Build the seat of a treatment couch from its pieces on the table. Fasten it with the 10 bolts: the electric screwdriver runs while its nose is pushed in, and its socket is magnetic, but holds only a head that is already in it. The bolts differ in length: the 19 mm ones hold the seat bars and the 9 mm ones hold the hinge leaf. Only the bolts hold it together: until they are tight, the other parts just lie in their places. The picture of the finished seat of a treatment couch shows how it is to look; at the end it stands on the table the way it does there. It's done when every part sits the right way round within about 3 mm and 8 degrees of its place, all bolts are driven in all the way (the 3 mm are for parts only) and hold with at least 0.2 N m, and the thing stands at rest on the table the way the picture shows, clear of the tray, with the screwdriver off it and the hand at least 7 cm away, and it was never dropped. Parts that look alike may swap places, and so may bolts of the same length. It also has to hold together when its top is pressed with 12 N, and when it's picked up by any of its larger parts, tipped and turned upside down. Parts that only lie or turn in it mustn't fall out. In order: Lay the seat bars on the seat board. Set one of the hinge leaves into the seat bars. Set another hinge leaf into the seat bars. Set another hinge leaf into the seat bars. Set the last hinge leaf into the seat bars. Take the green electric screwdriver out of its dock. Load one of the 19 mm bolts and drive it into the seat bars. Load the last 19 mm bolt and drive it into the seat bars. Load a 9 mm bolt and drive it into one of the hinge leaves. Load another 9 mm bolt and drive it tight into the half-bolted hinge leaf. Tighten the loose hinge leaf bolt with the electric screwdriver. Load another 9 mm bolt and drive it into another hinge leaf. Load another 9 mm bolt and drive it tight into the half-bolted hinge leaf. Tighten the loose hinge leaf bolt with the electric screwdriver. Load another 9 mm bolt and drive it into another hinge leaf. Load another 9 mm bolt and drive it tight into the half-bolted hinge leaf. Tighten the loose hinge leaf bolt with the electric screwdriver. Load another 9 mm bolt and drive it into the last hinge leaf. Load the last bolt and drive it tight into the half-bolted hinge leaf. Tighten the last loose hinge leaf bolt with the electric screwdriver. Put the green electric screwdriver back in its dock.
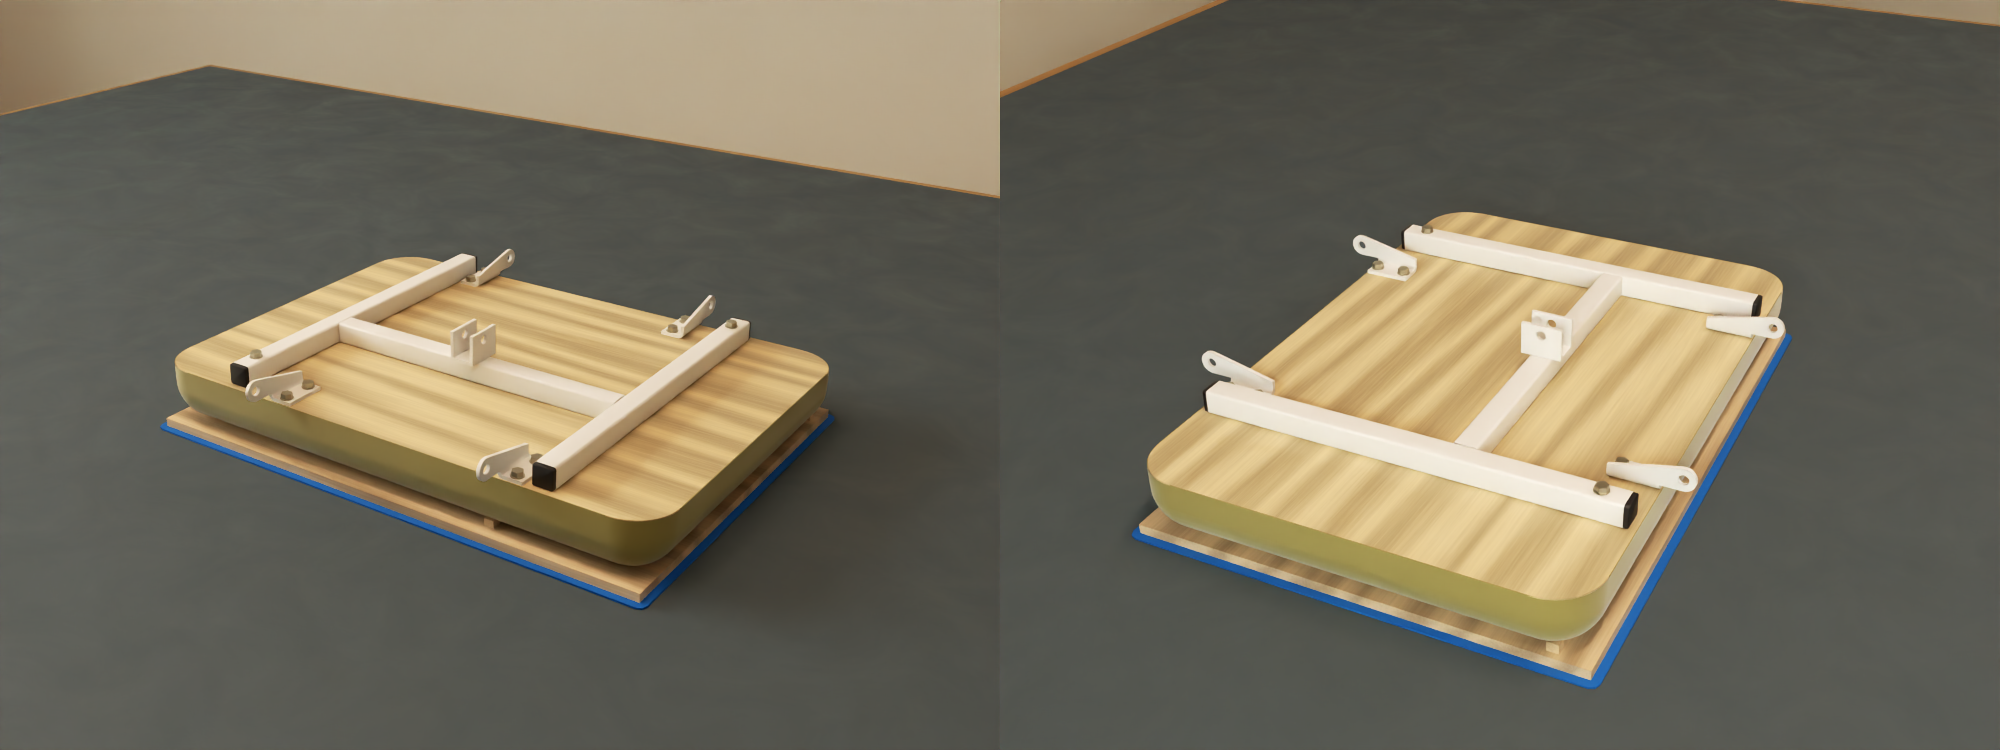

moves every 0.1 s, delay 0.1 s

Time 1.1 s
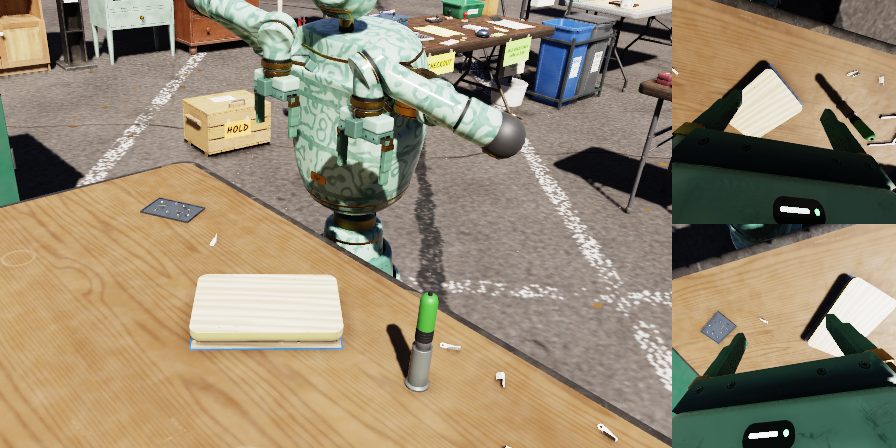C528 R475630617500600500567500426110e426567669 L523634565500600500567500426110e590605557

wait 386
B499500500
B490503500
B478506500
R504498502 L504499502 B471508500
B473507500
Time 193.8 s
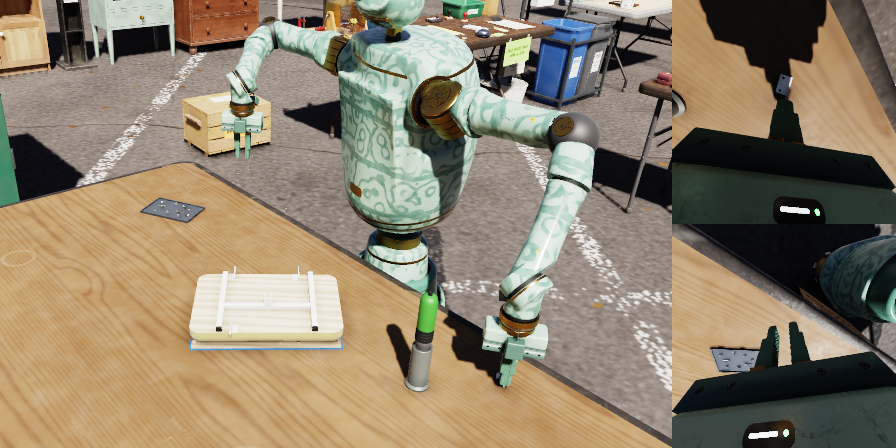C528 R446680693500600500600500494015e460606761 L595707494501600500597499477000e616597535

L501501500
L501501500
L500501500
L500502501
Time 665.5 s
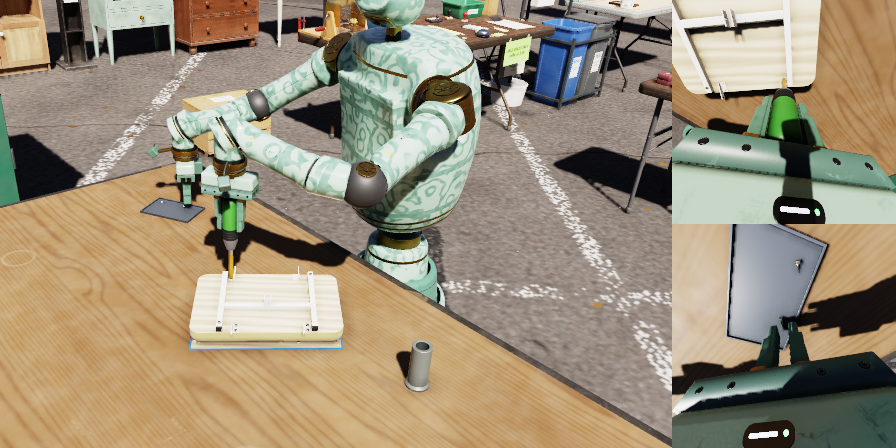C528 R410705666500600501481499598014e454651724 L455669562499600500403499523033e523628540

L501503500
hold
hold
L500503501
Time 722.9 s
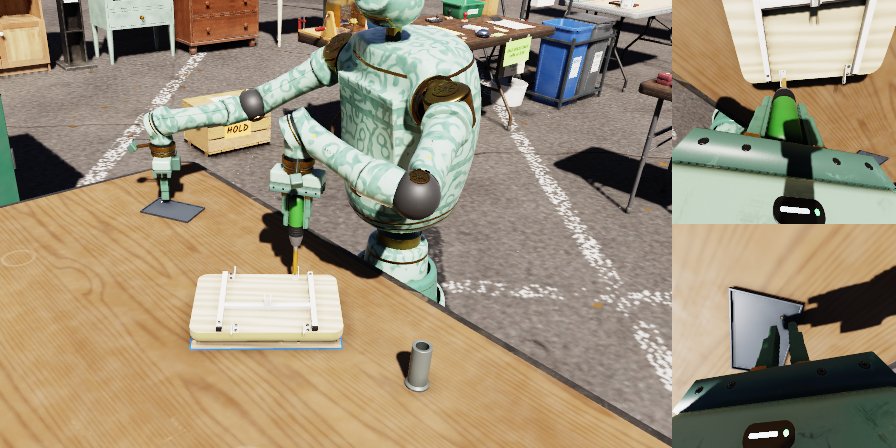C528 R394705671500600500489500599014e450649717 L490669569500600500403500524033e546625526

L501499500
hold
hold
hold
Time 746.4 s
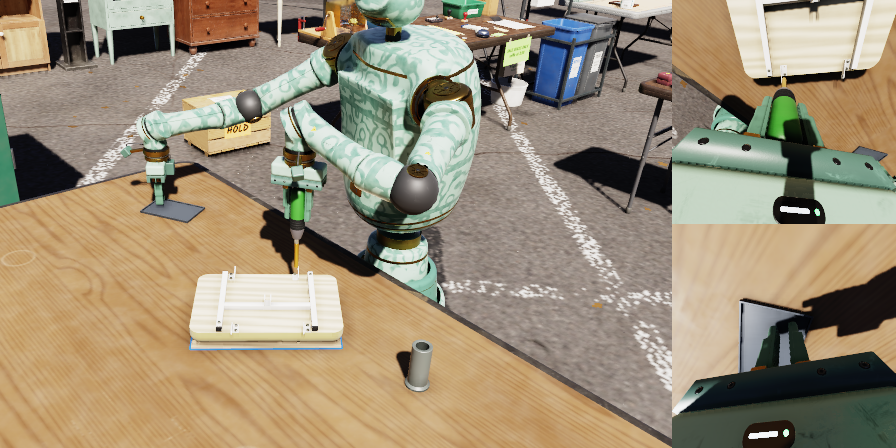C528 R391707668501600501489500599014e449648711 L491665571500600500403500524033e545623525

R500501500
hold
hold
hold
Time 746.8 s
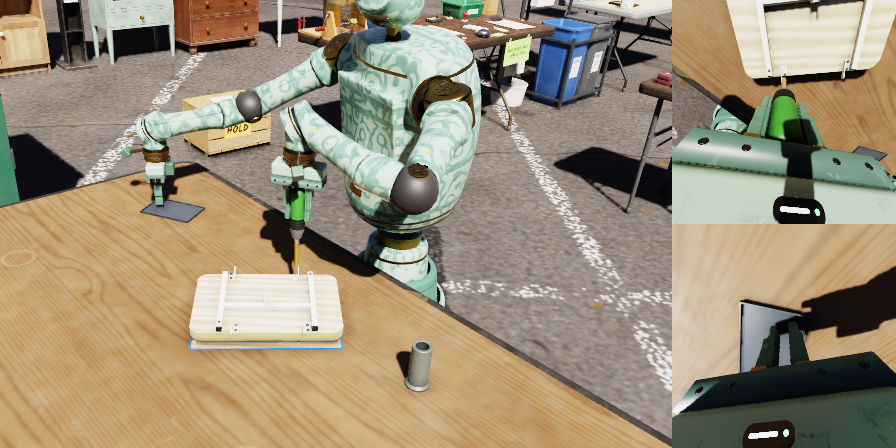C528 R390708668501600501489500599014e449648710 L491665571500600500403500524033e545623525

hold
hold
hold
hold
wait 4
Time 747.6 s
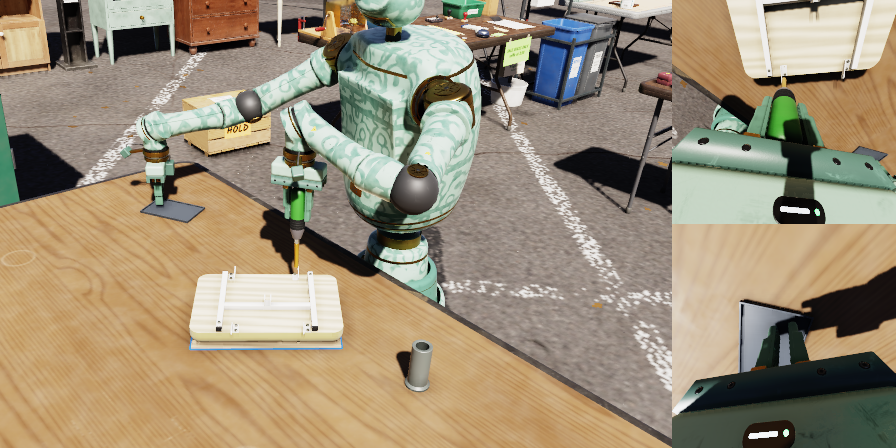C528 R390708668501600501489500599014e449648710 L491665571500600500403500524033e545623525

R499500500
R497500500
R496500499
R496500499
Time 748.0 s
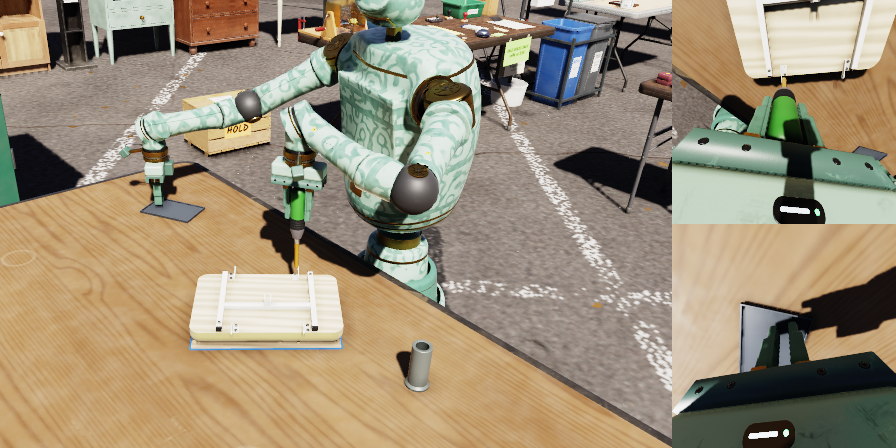C528 R390708668501600501489500599014e449648709 L491665571500600500403500524033e545623525

R496500500
R497500500
R498500500
R499499499
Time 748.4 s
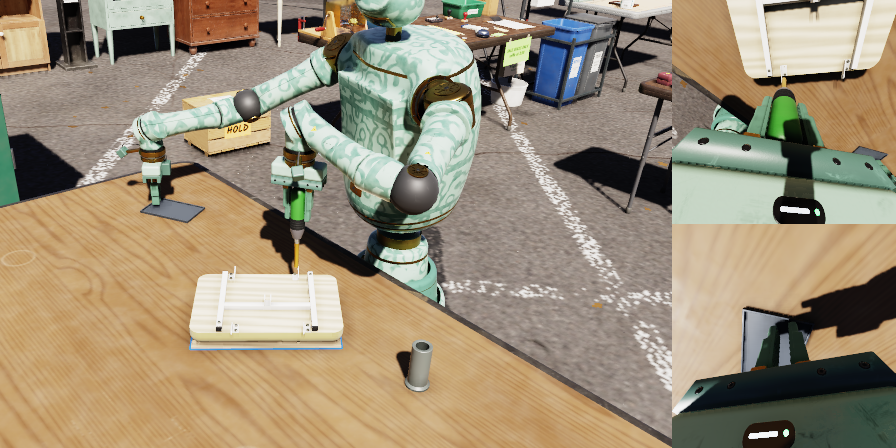C528 R388708667501600501489500599014e448647708 L491665571500600500403500524033e545623525

R499498500
R502495502500500498500
R506492506500500496500
R508492508501500494500
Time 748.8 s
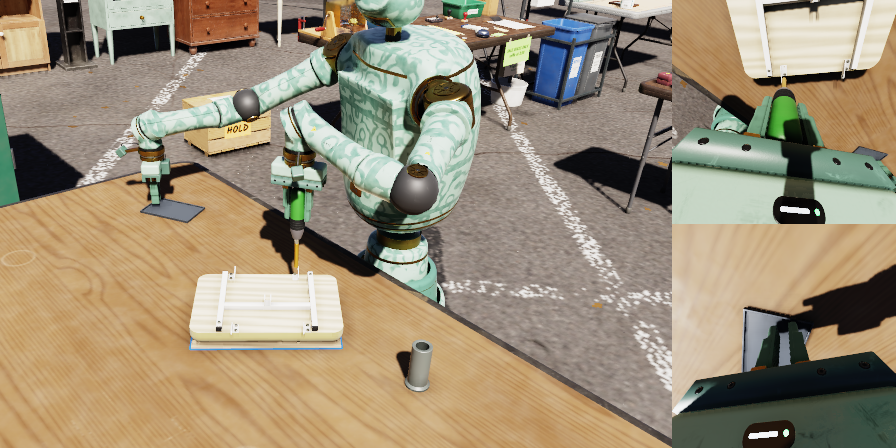C528 R388707668503600501489500599014e448646707 L491665571500600500403500524033e545623525

R508495508501500493500
R506497505500500494500
R504499503500500497500
hold
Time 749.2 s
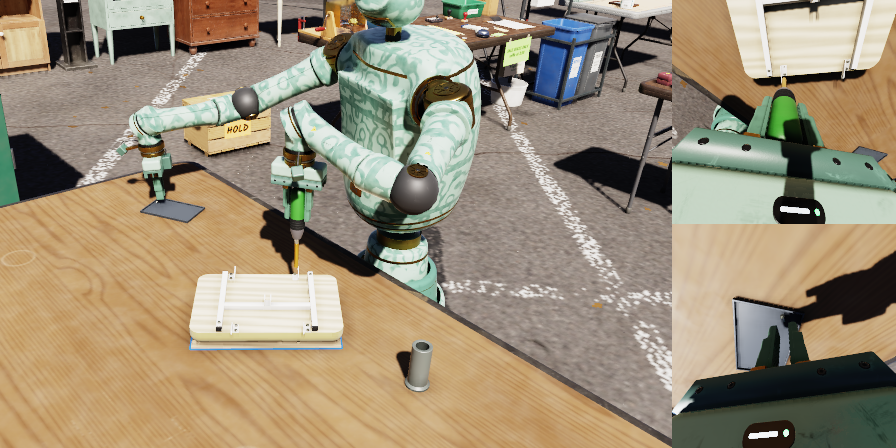C528 R391705671511599501489500599014e447645708 L491665571500600500403500524033e545623525

hold
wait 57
R500500500500500500496
R500502500500499500500
R500504501500498500500
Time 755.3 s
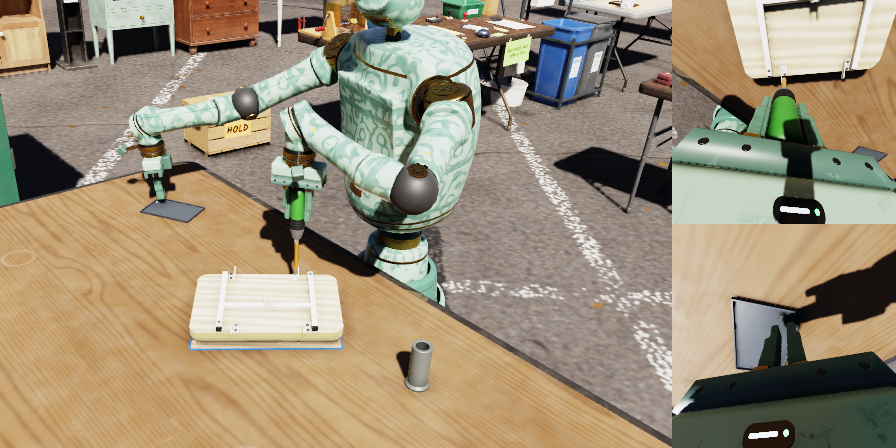C528 R391705671511599502489500599010e447645708 L491665571500600500403500524033e545623525

R500504501500498500500
R500504501500498500500
R500504500
R501504500
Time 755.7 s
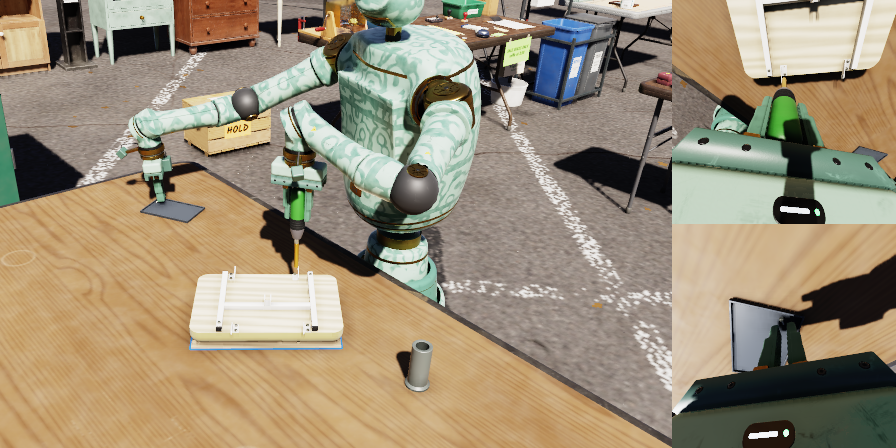C528 R391707671511599502486500599010e447645707 L491665571500600500403500524033e545623525

R501503500
R500502501
R500501501
hold
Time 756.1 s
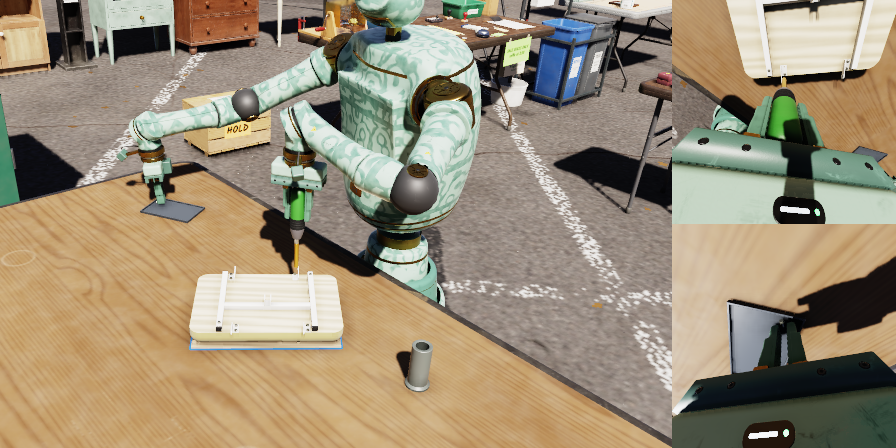C528 R391709671511599502486500599010e447646706 L491665571500600500403500524033e545623525

R500500500
R500501500
hold
R501501501
hold
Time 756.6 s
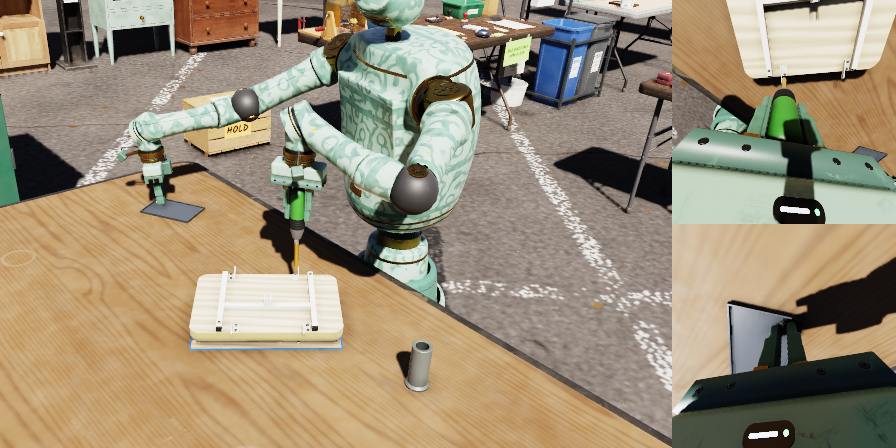C528 R391709671511599502486500599010e447646706 L491665571500600500403500524033e545623525

R500499500
R500499500
hold
hold
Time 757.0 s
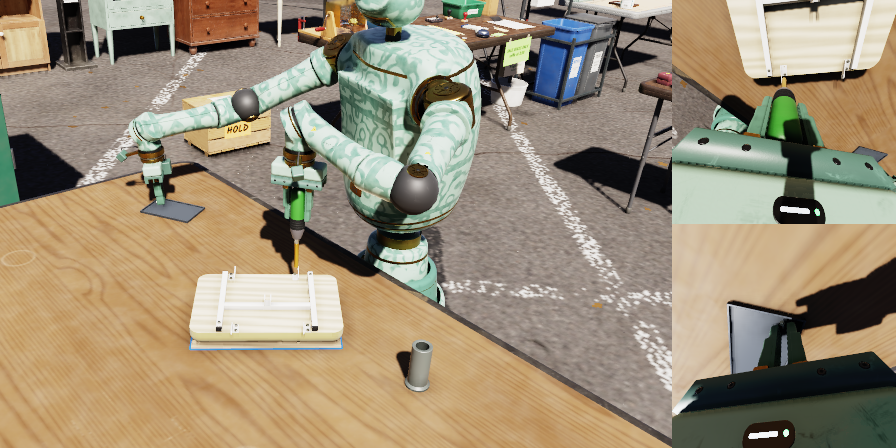C528 R391709671511599502486500599010e447646706 L491665571500600500403500524033e545623525

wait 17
R501500501500500500497
R501500501500500501509
R501499501500500501497
R501499501500500500500
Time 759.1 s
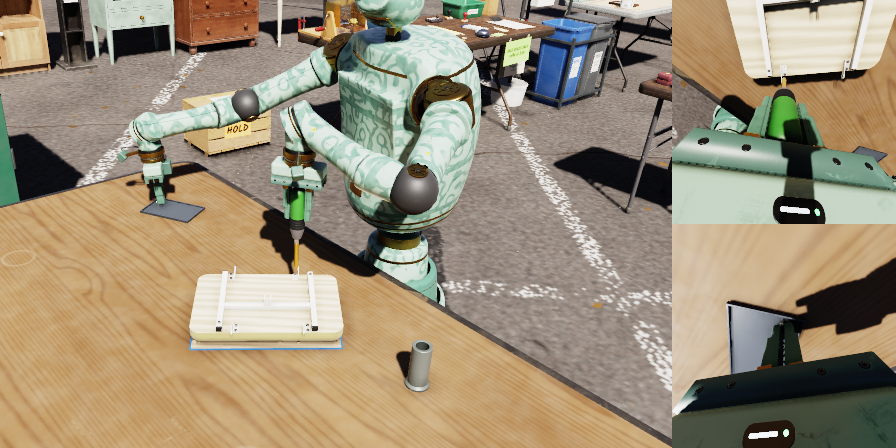C528 R391709671511599502486500599004e447646706 L491665571500600500403500524033e545623525

hold
hold
hold
R500499500500500500509
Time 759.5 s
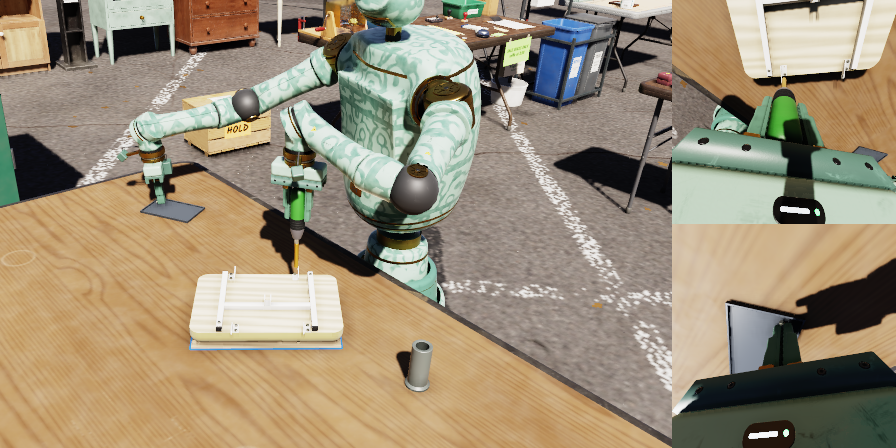C528 R391709671511599502486500599002e447646706 L491665571500600500403500524033e545623525

hold
hold
hold
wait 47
R501496500500500500490 L498498503501500500500
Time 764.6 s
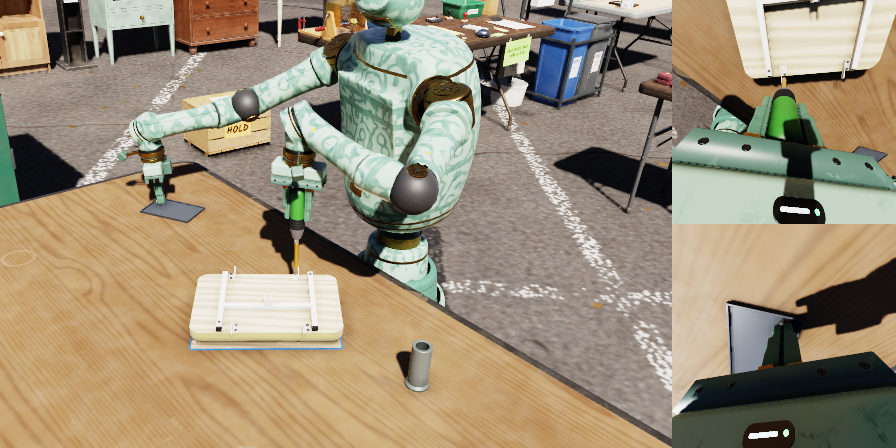C528 R391709671511599502486499599002e447646706 L491665571500600500403500524033e545623525

R502486499499499500500 L491495509503500499500
R505475496496496501500 L482492517505499499500
R511465490490488504500 L472490526507498499500
R520462483485481506500 L466489532509498498500
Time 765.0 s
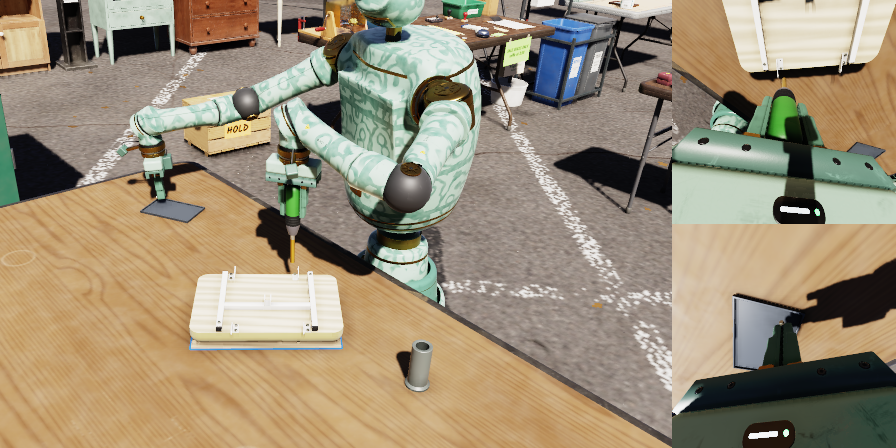C528 R392704670510600500484502599002e447646709 L487664575501600504403500524033e541622527

R530465478481477508500 L464487535510499498500
R537473474480475509500 L463487536510498498500
R543484472481475511500 L462487535510498499500e465503528
R546493471482476513500 L462487535510498498500
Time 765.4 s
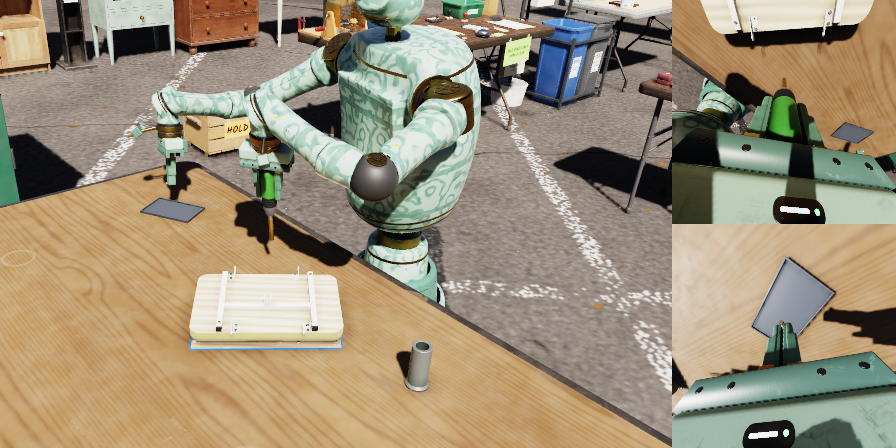C528 R402690661501598478454520586002e453650724 L472660588505598518402501521033e525621536

R548497471482477514500 L463488534510498498500
R548497472483478516500 L465490533509498499500
R548496472484479517500e536528512 L472495529508498499500
R548497471484480519500 L481501522506499499500
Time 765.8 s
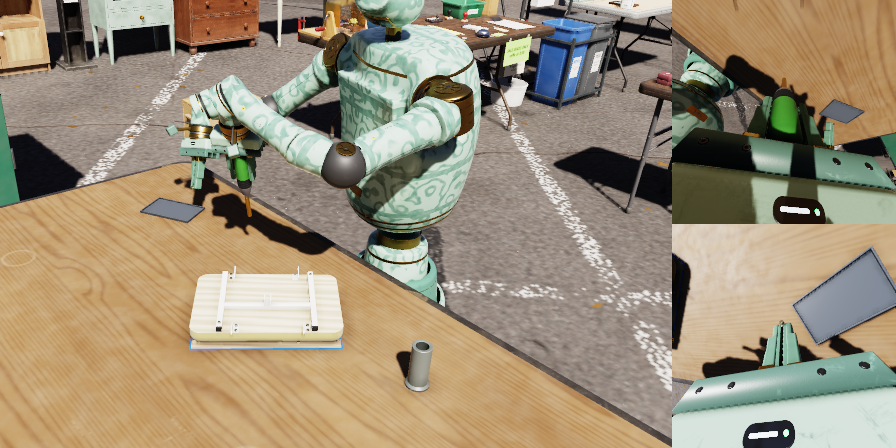C528 R422688650493588454424525560002e464659734 L456655603508595531402502519033e511621549

R548497471485481520500 L491508513
R546498471486483519500 L499509507
R544501469488486517500e538523493 L502506503
R538506467492491512500e526517490
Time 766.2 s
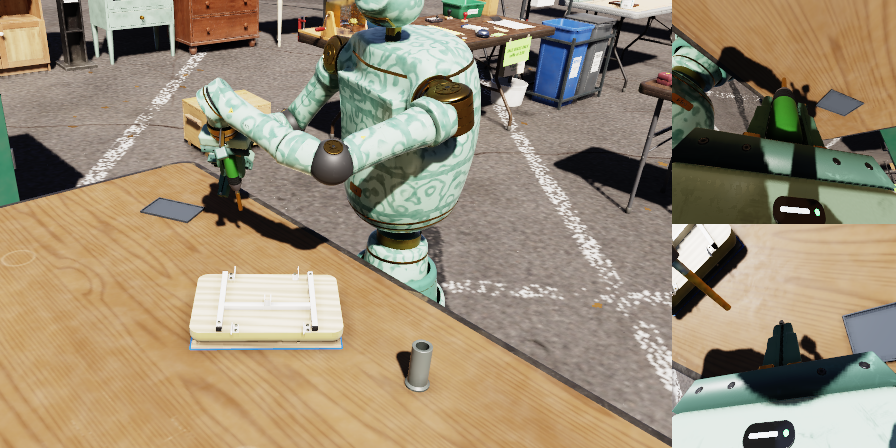C528 R441687638486574434406511532002e480670736 L451658609509593536402502518033e508624555

R529509468496496506500e507508489 L500499499
R521510473498498502500e495502490
R514509481e491499493
R508506488500500500500e491498496
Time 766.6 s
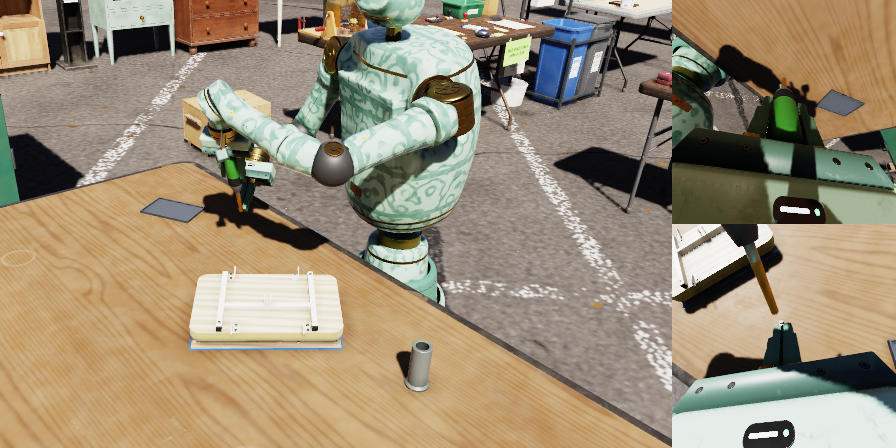C528 R454690625484566427403502523002e486674731 L451659609508593536402502518033e508624555

R504503495
hold
hold
hold
hold
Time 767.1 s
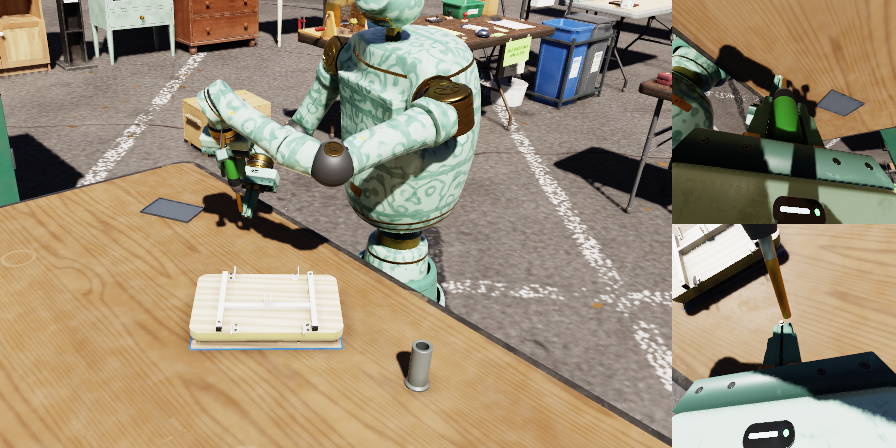C528 R456692622484566427403502523002e484674730 L451659609508593536402502518033e508624555

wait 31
L501499500500501501500
L503499500501503502500
L505499499501505502500
L505500499501506502500
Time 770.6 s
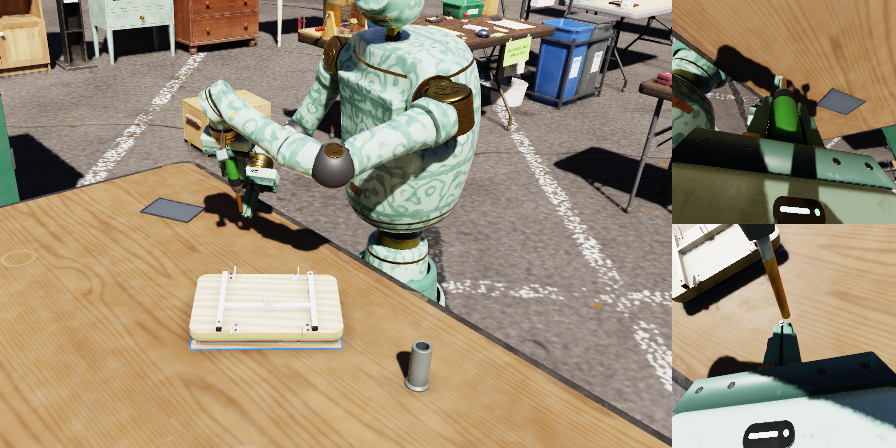C528 R456692622484566427403502523002e484674730 L452659609508593537402500521033e508625554

L504501500500505502500
L503501501500503501500
R501499500 L502500501
L501500501
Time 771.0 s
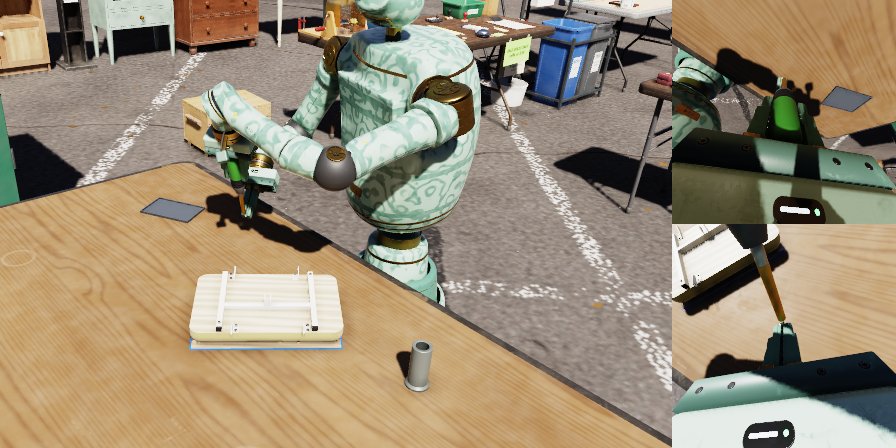C528 R456692622484566427403502523002e484674730 L453659609508593536404498527033e509626554

L501500501
hold
L501499500
L501500500
hold
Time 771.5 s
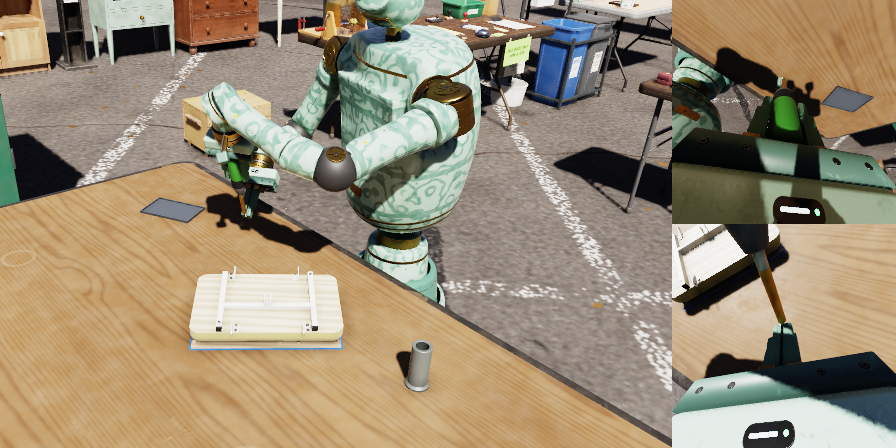C528 R456692622484566427403502523002e484674730 L453660609508593536404498527033e509627554

hold
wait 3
L501500500500498499500
L501500501500496499500
L500500501500496498500
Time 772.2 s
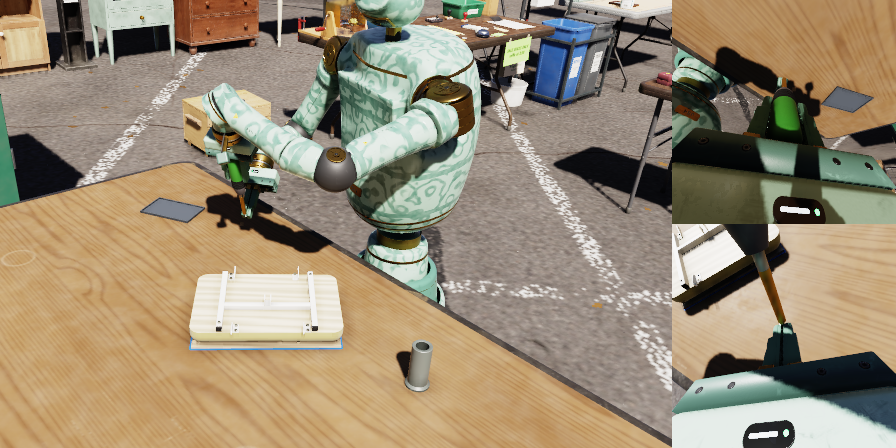C528 R456692622484567427403502523002e484674730 L453660609508593536403498526033e509627554

L500500501499496498500
L500500501499496498500
L501500501500495499500
L501500500500495499500
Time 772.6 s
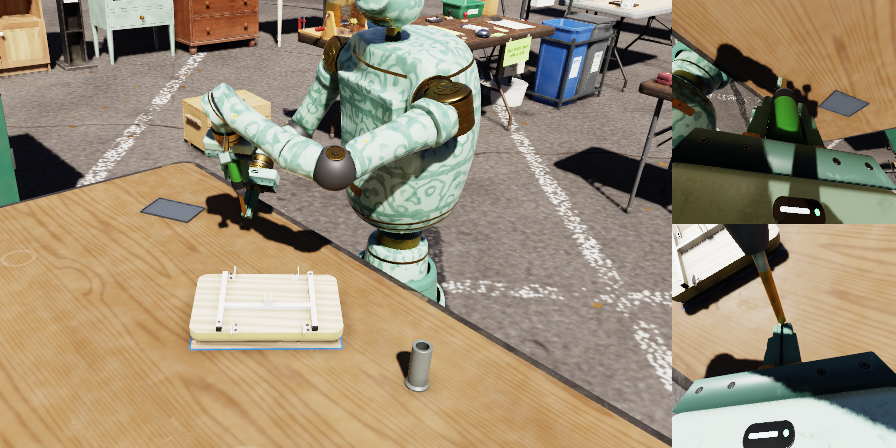C528 R456692622484567427403502523002e484674730 L453660610509593536402501520033e509626554

L501500500500496499500
L501500501500496498500
L501500501499496498500
hold
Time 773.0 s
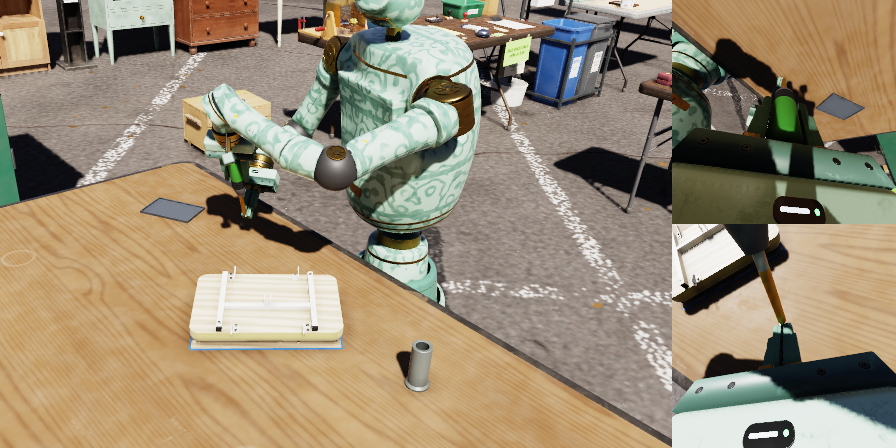C528 R456692622484567427403502523002e484674730 L453660609508593536401503514033e509626553

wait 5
L501499500
hold
hold
hold
L501500501
hold
hold
L500500501501501501500
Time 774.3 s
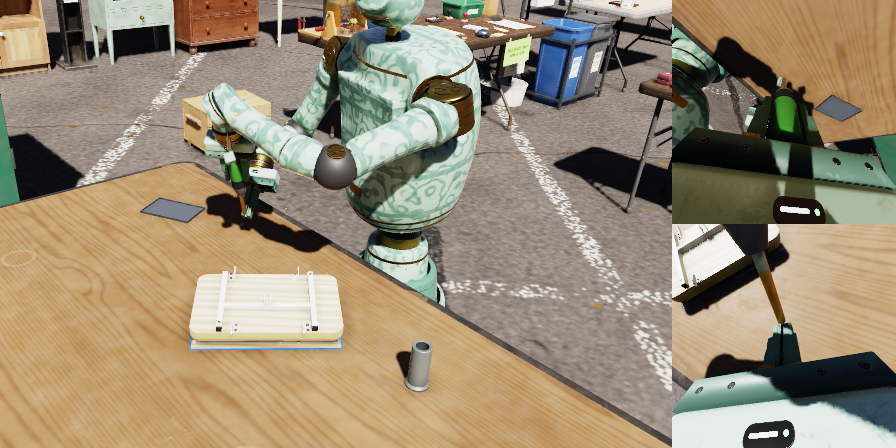C528 R457692622484567427403502523002e484674730 L453660609508593536401504512033e509625553

L500500501501504502500
L500500501501506502500
L501500501501506502500
L501500501501506503500
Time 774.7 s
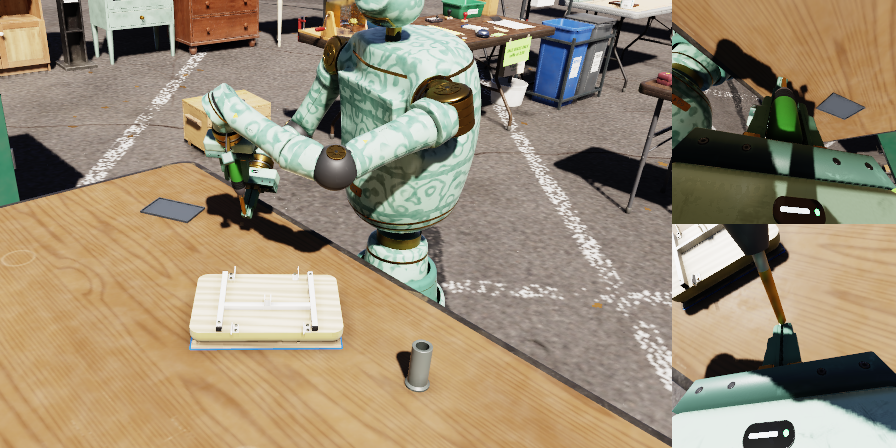C528 R456692622484567427403502523002e484674730 L453660610508593536401502517033e509626553

L501500500501506503500
L501500500500506502500
L501500501500506502500
L501500501500505502500
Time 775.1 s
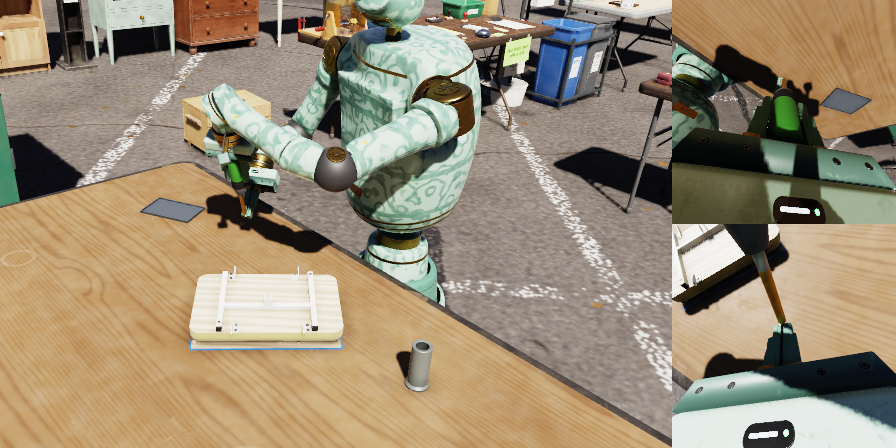C528 R457692622484567427403502523002e484674730 L453660609508593537403499525033e509627554

hold
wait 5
L501499500
hold
hold
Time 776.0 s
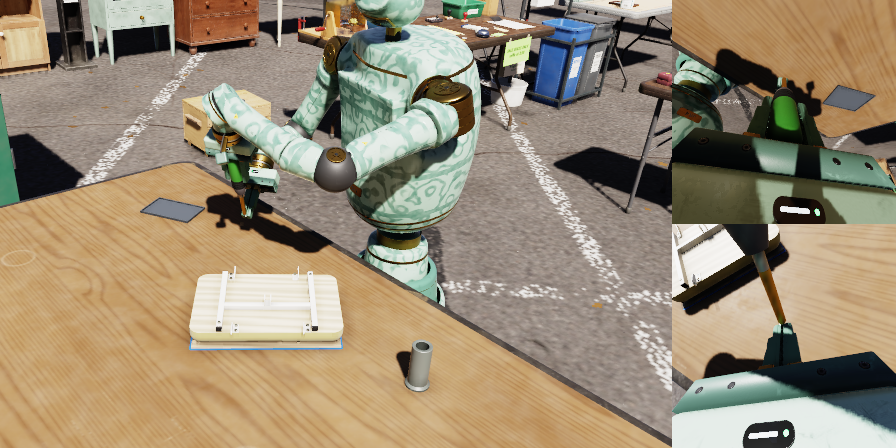C528 R456692622484567427403502523002e484674730 L453660609508593536404497529033e509627554

L501500501
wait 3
L501501501500497499500
L500501501500494498500
L500501501500493497500
L500500501499493497500
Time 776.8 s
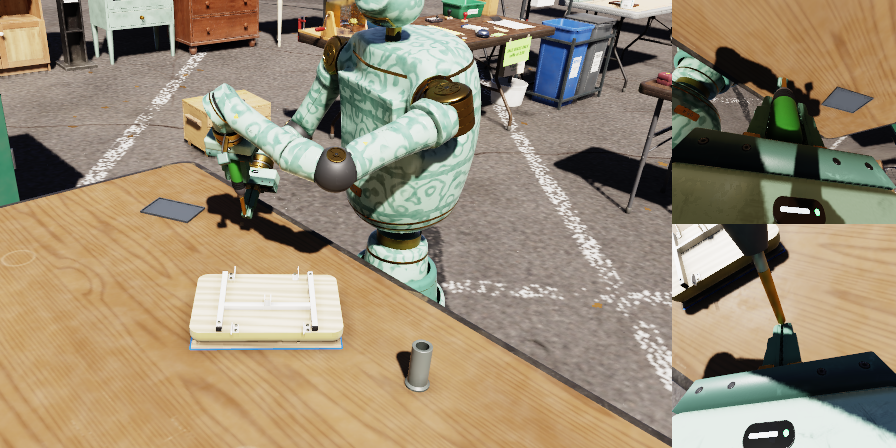C528 R456692622484567427403502523002e484674730 L453661610508593536403498525033e509627553

L501500501499493497500
L501500500499493498500
L500500500500492498500
L500499500499492497500
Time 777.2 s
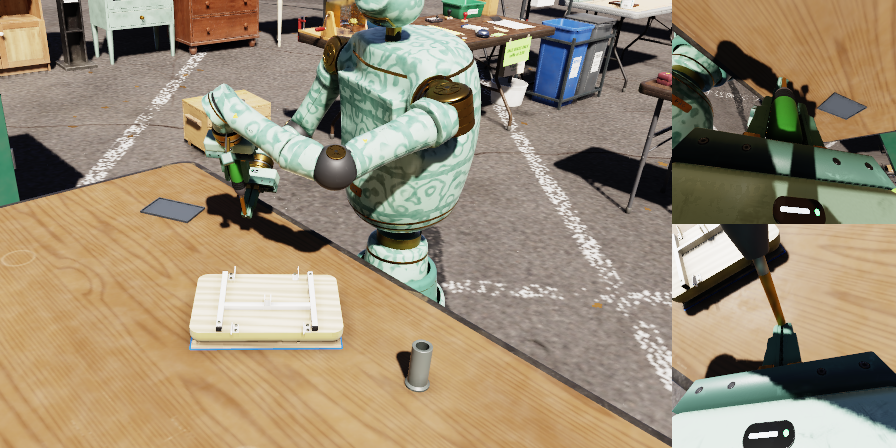C528 R456692622484566427403502523002e483674730 L454661610509593536401503515033e509626553

L500499500499492497500
L500499500499493498500e501502500
L500499500499493498500
L500499500499493498500
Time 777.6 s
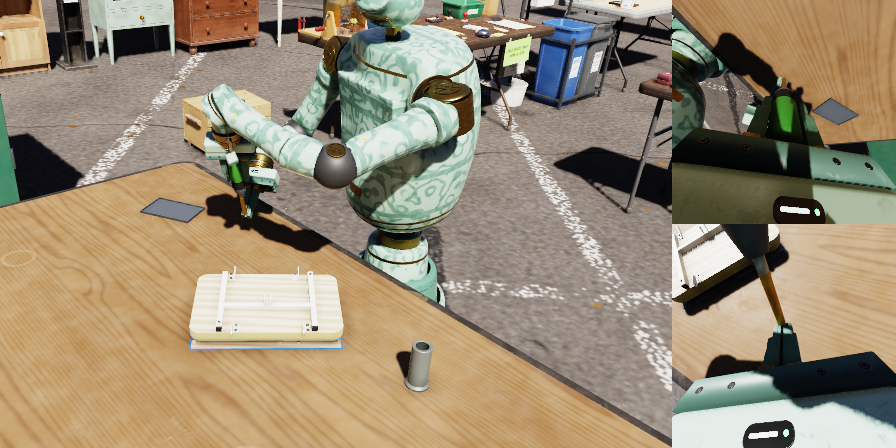C528 R456692622484566427403502523002e484674730 L453661610509593536400508504033e509625553

L500499500499495499500
L500499500500497500500
hold
hold
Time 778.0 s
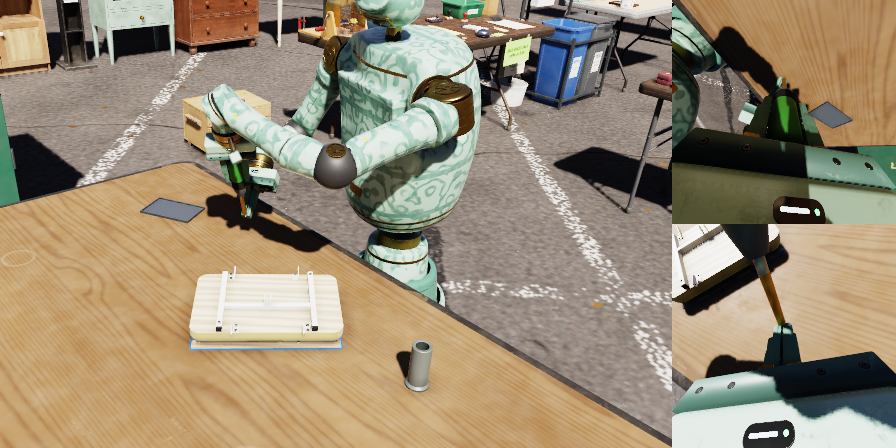C528 R456692622484566427403502523001e484674730 L453661610509593536401511497033e509625553

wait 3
R501500500500500500514
R501500500500500500513
hold
hold
